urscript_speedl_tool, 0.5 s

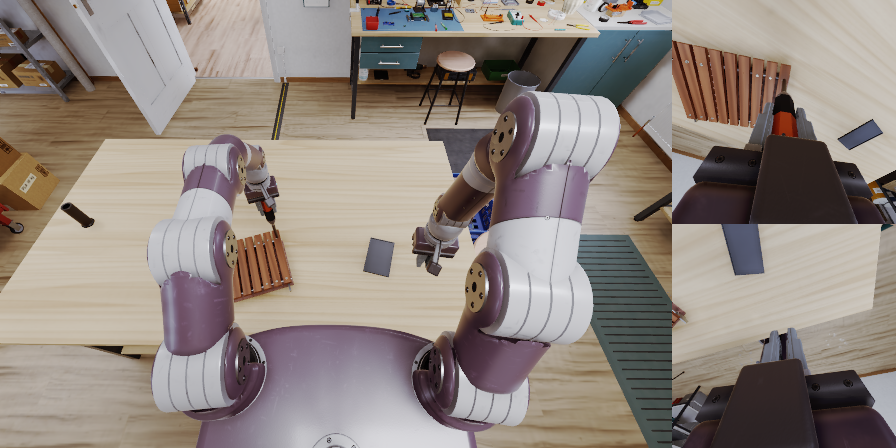R 230 677 332, -1 100 -1, 99 1 -14, 12. L -225 753 558, 0 100 -1, 95 0 32, 31. Base. Camera 1731, 0 83 55, 100 0 0

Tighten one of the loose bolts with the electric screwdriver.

speedl(in_tool([0.000, 0.000, 0.000, 0.00, 0.00, 0.00]), a=5) # right
rq_move(223) # right
speedl(in_tool([0.000, -0.001, 0.003, 0.00, 0.00, 0.00]), a=5) # left
rq_move(255) # left
set_base([0.000, 0.000, 0.000])
